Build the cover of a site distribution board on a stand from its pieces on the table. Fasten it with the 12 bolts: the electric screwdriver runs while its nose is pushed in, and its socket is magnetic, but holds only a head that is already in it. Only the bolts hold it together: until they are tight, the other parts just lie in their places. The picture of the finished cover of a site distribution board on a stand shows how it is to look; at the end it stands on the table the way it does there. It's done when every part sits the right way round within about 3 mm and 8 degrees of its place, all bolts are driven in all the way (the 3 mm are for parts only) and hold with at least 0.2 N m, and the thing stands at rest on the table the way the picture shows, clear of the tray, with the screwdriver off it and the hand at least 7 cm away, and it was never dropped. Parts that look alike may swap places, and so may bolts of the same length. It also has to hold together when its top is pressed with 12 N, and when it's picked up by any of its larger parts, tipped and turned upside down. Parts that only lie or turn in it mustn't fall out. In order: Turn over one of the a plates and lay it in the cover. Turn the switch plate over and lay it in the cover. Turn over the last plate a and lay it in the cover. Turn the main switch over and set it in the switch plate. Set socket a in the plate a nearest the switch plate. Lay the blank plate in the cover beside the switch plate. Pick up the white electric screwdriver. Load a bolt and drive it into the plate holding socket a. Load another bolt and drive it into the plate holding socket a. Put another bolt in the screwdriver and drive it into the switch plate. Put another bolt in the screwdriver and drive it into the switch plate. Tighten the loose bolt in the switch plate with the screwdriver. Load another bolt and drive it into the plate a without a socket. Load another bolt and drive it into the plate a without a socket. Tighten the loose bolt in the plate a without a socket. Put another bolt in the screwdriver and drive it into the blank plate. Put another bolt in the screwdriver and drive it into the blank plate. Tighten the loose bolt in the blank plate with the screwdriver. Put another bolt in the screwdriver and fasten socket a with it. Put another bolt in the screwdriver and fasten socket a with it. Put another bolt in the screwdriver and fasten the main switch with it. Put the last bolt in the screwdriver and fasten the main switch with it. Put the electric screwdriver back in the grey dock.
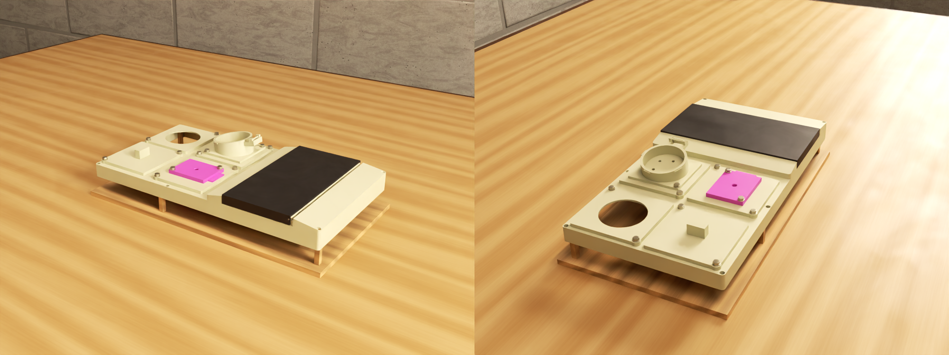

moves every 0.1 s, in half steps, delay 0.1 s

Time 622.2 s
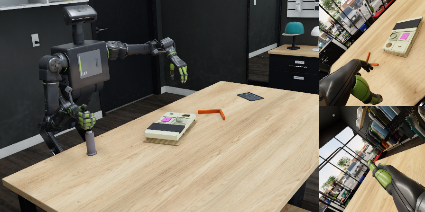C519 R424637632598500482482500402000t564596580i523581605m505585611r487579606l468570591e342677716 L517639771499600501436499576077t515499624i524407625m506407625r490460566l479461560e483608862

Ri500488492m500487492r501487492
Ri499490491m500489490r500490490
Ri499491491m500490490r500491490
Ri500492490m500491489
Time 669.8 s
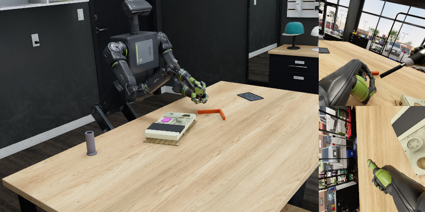C519 R556629701598496483491572431000t566595580i522544579m505541578r489540578l470551579e455654758 L549667738513546412403525499000t518461606i519448608m507456567r490459560l479460554e526663856

R500500507
hold
hold
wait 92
L498496501499498498500
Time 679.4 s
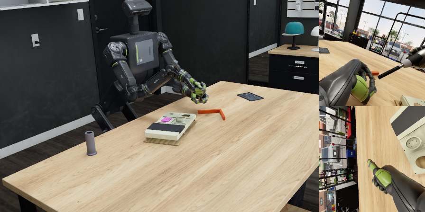C519 R556630702598496483491572431000t566595580i522544579m505541578r489540578l470551579e455655758 L549667738513546412403525499000t518461606i519448608m507456567r490459560l479460554e526663856

L498494497498496497500
L497494495498494497500e495492484
L497492495497492495500e501488483
L496492498495492496500
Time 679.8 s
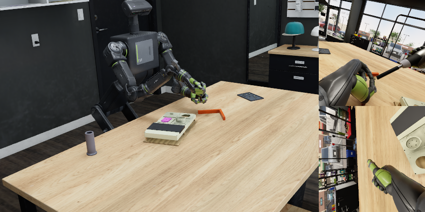C519 R556630702598496483491572431000t566595580i522544579m505541578r489540578l470551579e455654758 L549666737519544412404528494000t518461606i519448608m507456567r490459560l479460554e526662853

L497496499e505492490
L500496500
R500496504 L503494501e516486495
L501496502500500500500
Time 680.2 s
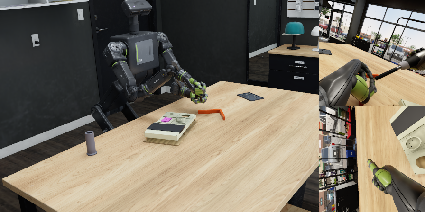C519 R556630702598496483491572431000t566595580i522544579m505541578r489540578l470551579e455654758 L549665736520542412405529492000t518461606i519448608m507456567r490459560l479460554e527660852

Le513490494
L499498503
Rm501500495
L499496503
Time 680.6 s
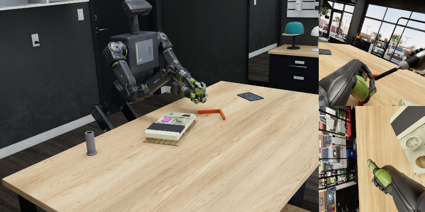C519 R556630702598496483491572431000t566595580i522544579m505540577r489540578l470551580e455655758 L549665736521542412405529492000t518461606i519448608m507456567r490459560l479460554e529659851

Rr500500497
L501496502
hold
Rm500500495
hold
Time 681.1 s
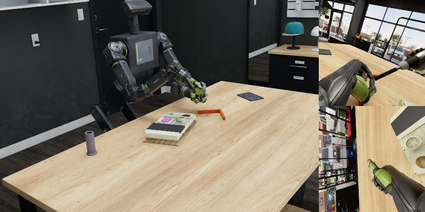C519 R556630702598496483491572431000t566595580i522544579m505540577r489540578l470551580e455655758 L549665736521543412405529492000t518461606i519448608m507456567r490459560l479460554e529659851

hold
Ri500500496r500500497 L499500506
L500502507
Rl501499499 L501504509
Rm500501495
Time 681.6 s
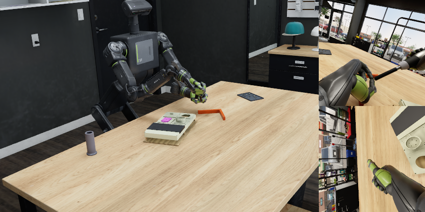C519 R556630702598496483491572431000t566595580i522543579m505540577r489540577l470551579e455655758 L549665737521542412405529492000t518461606i519448608m507456567r490459560l479460554e529659852

L500500504
Rr500500497l500499499 Li500502500
hold
hold
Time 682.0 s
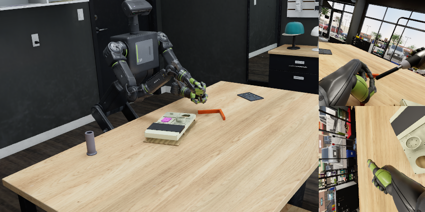C519 R556630702598496483491572431000t566595580i522543579m505540577r489540577l471550579e455655758 L549666737521543412405529492000t518461606i519449608m507456567r490459560l479460554e529659852

Ri500500495
hold
L501498502t500498500i501503498
Rr500500497
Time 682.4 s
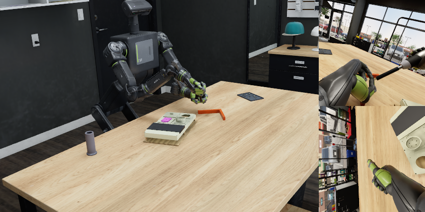C519 R556630702598496483491572431000t566595580i522543578m505540577r489540577l471550579e455655758 L549666737521543412405529492000t518460605i519449608m507456567r490459560l479460554e529659852

hold
hold
hold
hold
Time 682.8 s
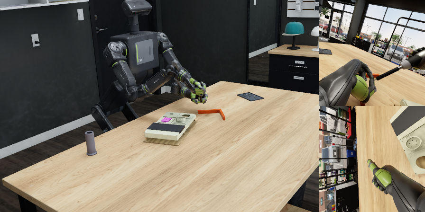C519 R556630702598496483491572431000t566595580i522543578m505540577r489540577l471550579e455655758 L549666737521542412405529492000t518460605i520449608m507456567r490459560l479460554e529659852

hold
hold
L499500506
L499504510
L501504509
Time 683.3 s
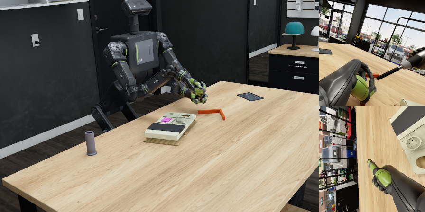C519 R556630702598496483491572431000t566595580i522543578m505540577r489540577l471550579e455655758 L549666738521543412405529492000t518460605i520449608m507456567r490459560l479460554e529659852

R499496503 L500500504
Rr500500497l500499498
hold
hold
Rm500501495
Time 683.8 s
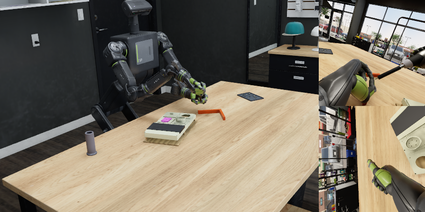C519 R556630702598496483491572431000t566595580i522543578m505540577r489539577l471549578e455655758 L549667738521543412405529492000t518460605i520449608m507456567r490459560l479460554e529660853

Rr500500497
hold
hold
hold
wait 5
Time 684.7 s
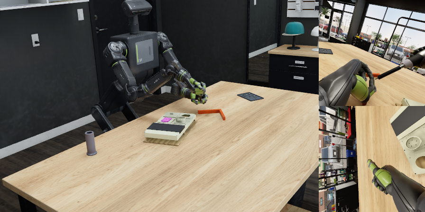C519 R556630702598496483491572431000t566595580i522543578m505539577r489539576l471549578e455655758 L549667738521543412405529492000t518460605i520449608m507456567r490459560l479460554e529660853

hold
hold
hold
hold
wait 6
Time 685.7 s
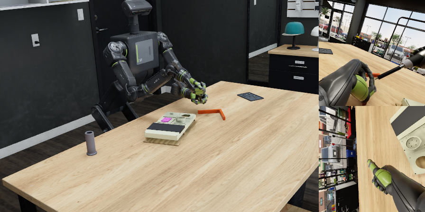C519 R556630702598496483491572431000t566595580i522543578m505539577r489539576l471549578e455655758 L549667738521543412405529492000t518460605i520449608m507456567r490459560l479460554e529660853

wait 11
Rm500501495
hold
hold
hold
Rr500500497
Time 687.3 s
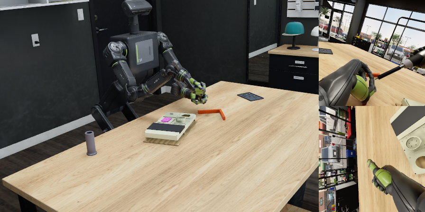C519 R556630702598496483491572431000t566595580i522543578m505539577r489539576l471549578e455655758 L549667738521543412405529492000t518460605i520449608m507456567r490459560l479460554e529660853

hold
hold
Rl500499499
hold
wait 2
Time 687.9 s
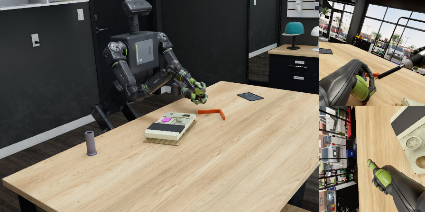C519 R556630702598496483491572431000t566595580i522543578m505539577r489539576l471549578e455655758 L549667738521543412405529492000t518460605i520449608m507456567r490459560l479460554e529660853

hold
Rr500500496
hold
hold
Ri500500495m500501495
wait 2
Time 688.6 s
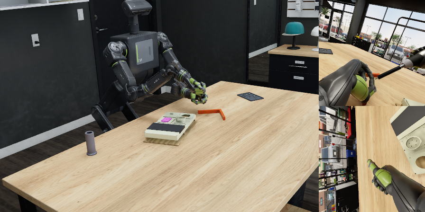C519 R556630702598496483491572431000t566595580i522542578m505539576r489538576l471548578e455655758 L549667738521543412405529492000t518460605i520449608m507456567r490459560l479460554e529660853

hold
Rm500501495
Rr500500497
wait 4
Lt500499500i500501499
Lt500501500i500497499m500500503r500500502l500500502
Lt500504501i499493500m500500506r500500503l500502503
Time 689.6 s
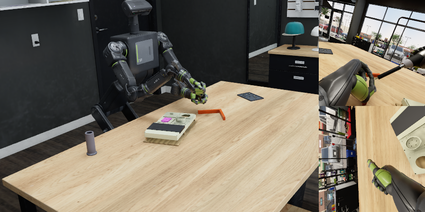C519 R556630702598496483491572431000t566595580i522542578m505539576r489538576l471548578e455655758 L549667738521543412405529492000t518460605i520449608m507456567r490459560l479460554e529660853

Lt500506501i499492500m500500506r500500504l500502503
Lr500500502l500501503
Lr500500502
R498494501 L499498506
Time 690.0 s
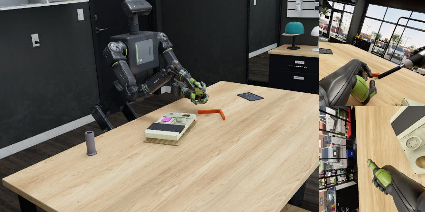C519 R556630702598496483491572431000t566595580i522542578m505539576r489538576l471548578e455655758 L549667738521543412405529492001t518465606i519441608m507456573r490459564l479461558e529660853

R498490497 L499498510
R495484489497502502500 L498498513r500501501
R492478479490502504500e493486481 L497498511503502501500
R483472468480500505500 L493496500507508507500r500501501
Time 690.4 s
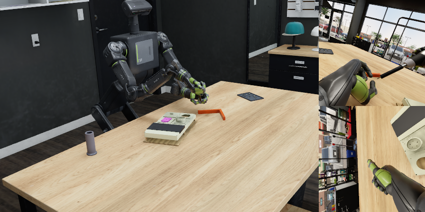C519 R555628700598496482490570430000t566595580i522542578m505539576r489538576l471548578e454653756 L549667740520543412405529492002t518466606i519441608m507456574r490459565l478461559e530661855

R470468459470500509500 L492492484512514512500
R462466453460502511500r500500496 L488488461518522517500
R456466452451502511500 L486488438524528523500e522450451
R454470451447502514500 L482488424527532525500e530426435
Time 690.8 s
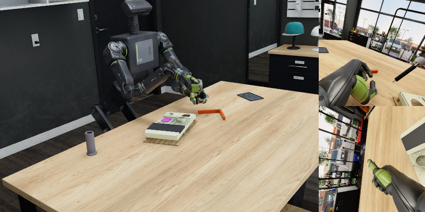C519 R548622690598498482486549414000t566595580i522542578m505539576r489538576l471548578e447651750 L546667733504554416402518507002t518466606i519441608m507456574r490460566l479461559e533654849

R454470451449502513500i500500495m501501494 L477486420527534525500e533400424
R458474455453502512500 L480486425525532525500e524390424
R467480462459502509500 L487488437523526521500e506396430
R478496471469502507500r500500496l500499499 L492490453518518517500e488418442
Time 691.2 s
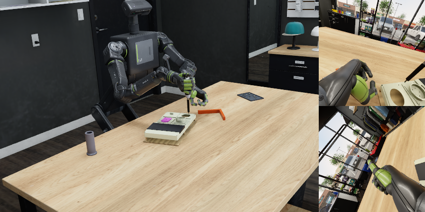C519 R539617678598500482482513402000t566595580i522542578m505538576r489538575l471548578e437649745 L541665716474566430405496532002t518466606i519441608m507456574r490460566l479461559e537633833

R485510483482502504500 L494490471512512512500
R491518494490502504500 L496490486e482468474
R496522500l500499499 L501494497503502501500
R498514501500500500500 L501496502
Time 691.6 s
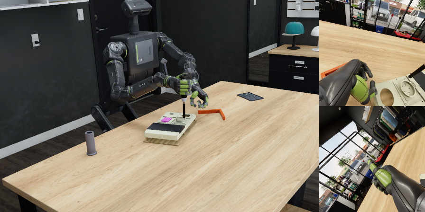C519 R536620674598501481481499402000t566595580i521542578m505538575r489537575l471548578e435650746 L539664710464569437409487539002t518466606i519441608m507456574r490460566l479461559e534625827

R499510503
R499502503m500501494r500500496l500499499
R499498503
hold
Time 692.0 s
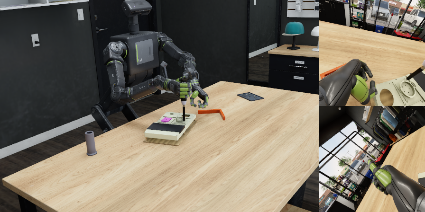C519 R536623674598500481481500402000t566595580i521542577m505538575r489537575l471547577e435651747 L539664710464569438409487539002t518466606i519441608m507456574r490460566l479461559e534625827

Ri500500495l500499498
hold
Rr500500496
hold
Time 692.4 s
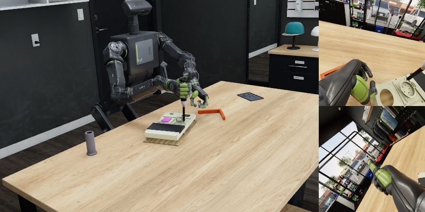C519 R536623674598500481481500402000t566595580i521541577m505537575r489537574l471546577e435651747 L540664710464569438409487539002t518466606i519441608m507456574r490460566l479461559e534625827

Rm500501494
hold
hold
hold
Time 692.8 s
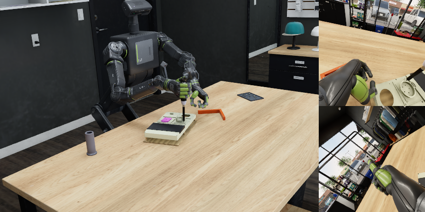C519 R536623674598500481481500402000t566595580i521541577m505537574r489536574l471546577e435651747 L540664710464569438409487539002t518466606i519441608m507456574r490460566l479461559e534625827

Rr500500496
hold
hold
hold
Rl500499499
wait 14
